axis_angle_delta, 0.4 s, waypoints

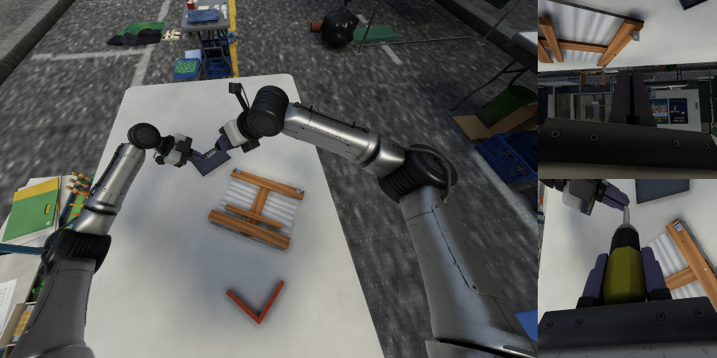R 543 107 286, 18 62 -76, 65 -66 -38, 32. L 583 242 148, 6 -67 -74, 98 -9 16, 2. Base. Head 0 62. Camera 224 0 673, 47 0 -88, 0 -100 0

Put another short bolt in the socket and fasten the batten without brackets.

right position: 0.0 0.0 0.1; rotation: 0.88 -0.47 0.02 0.2; gripper: 0.0
left position: -0.1 -1.0 1.3; gripper: 0.0
base: 0.0 0.0 0.0
head: -0.2 -0.1
